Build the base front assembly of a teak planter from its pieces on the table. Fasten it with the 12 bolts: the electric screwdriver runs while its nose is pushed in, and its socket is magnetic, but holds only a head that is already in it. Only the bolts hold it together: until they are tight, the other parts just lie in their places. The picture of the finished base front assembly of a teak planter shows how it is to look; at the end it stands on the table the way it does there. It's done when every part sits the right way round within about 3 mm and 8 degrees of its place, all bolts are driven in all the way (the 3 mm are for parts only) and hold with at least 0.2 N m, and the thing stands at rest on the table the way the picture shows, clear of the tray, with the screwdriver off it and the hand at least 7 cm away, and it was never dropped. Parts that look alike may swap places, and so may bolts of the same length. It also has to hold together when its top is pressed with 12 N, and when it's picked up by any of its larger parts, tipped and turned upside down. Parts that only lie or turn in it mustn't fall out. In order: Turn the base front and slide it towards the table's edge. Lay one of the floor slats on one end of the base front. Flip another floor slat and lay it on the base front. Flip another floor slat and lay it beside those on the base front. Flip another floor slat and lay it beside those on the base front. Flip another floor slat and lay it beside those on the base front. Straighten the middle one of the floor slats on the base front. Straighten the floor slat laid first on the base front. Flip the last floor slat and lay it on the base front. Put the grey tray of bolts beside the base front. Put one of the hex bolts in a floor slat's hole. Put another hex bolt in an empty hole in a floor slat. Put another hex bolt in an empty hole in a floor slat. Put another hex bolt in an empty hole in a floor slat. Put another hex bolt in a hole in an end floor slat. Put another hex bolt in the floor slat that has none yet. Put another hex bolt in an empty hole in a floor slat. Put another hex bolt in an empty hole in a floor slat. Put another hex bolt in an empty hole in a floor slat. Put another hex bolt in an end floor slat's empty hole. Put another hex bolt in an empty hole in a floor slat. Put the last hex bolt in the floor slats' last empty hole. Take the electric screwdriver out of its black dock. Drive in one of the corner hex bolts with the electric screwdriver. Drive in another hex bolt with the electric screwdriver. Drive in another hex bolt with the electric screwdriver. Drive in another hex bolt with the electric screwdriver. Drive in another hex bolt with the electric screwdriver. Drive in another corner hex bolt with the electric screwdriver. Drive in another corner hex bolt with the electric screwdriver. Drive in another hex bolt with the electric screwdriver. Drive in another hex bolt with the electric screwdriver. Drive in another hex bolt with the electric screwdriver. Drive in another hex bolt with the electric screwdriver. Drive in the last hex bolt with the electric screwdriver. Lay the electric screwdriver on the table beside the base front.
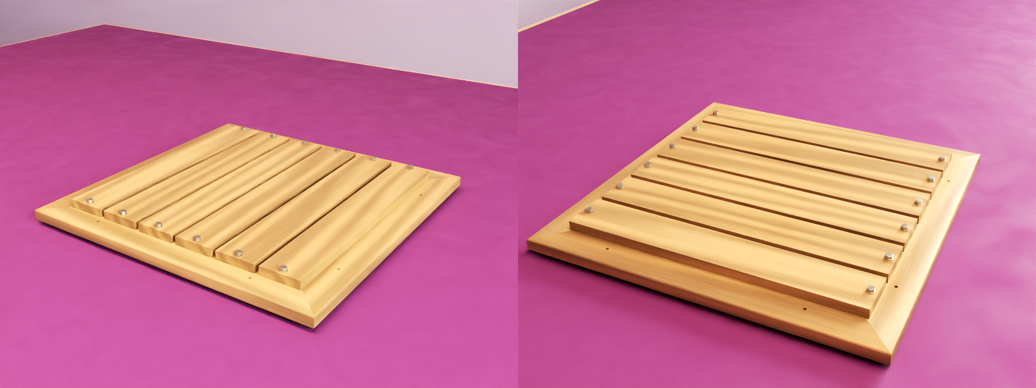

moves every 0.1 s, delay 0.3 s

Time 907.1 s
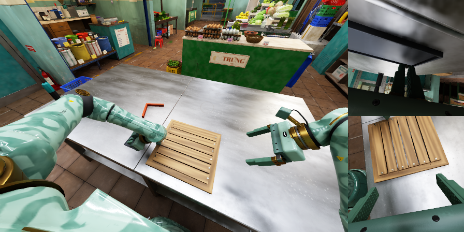C545 R563595303446580525542501591109e600595232 L436636333425563519476501403006e417561321 E523546

L525496492487499475500
L530497490486500471500
L534497489485500467500
L536497489485500466500
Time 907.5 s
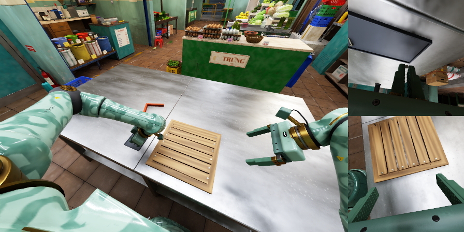C545 R563595303445580525542501591109e600595232 L444632330444582508477494403006e409558318 E523546

L536496490486501466500
L535494491488501466500
L535493491489500466500
L533493492489500468500
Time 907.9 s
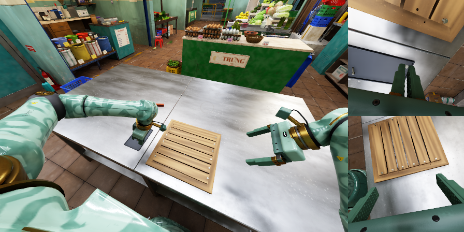C545 R563595303445580525542501591109e600595232 L459630326487599489471486405006e398560312 E523546

L530494494490500471500
L524498496493500476500
L515505498496500484500
L507510499498499492500
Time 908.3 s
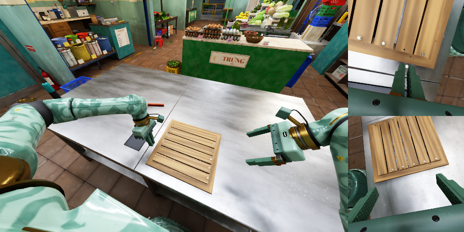C545 R563595303446580525542501591109e600595232 L472627323526593476465486407006e393561308 E523546

L502510499499499497500
L500507499
L500503499
hold
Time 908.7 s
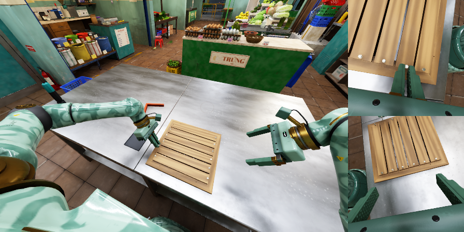C545 R563595303446580525542501591109e600595232 L477630323545585471463488408006e391565304 E523546

hold
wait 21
L500500499502500499500
L501501499503500498500
L501501498505500498500
